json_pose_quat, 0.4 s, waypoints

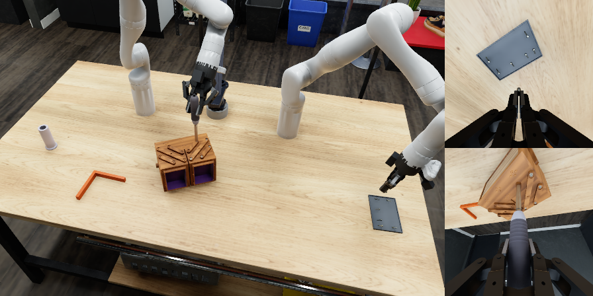R 346 4 299, 64 -15 -75, 23 97 1, 29. L 401 673 133, 1 -24 -97, 88 -45 12, 2. Camera 1250 296 1046, -69 -15 -70, -22 98 1
{"right": {"position": [0.346, 0.004, 0.299], "rotation": [0.348, 0.110, 0.930, -0.037], "gripper": 0.029}, "left": {"position": [0.401, 0.673, 0.133], "rotation": [0.103, 0.850, 0.513, -0.059], "gripper": 0.002}}

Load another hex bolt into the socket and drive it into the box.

{"right": {"position": [0.346, 0.004, 0.291], "rotation": [0.350, 0.108, 0.930, -0.039], "gripper": 0.000}, "left": {"position": [0.402, 0.622, 0.183], "rotation": [0.222, 0.929, 0.288, -0.067], "gripper": 0.001}}
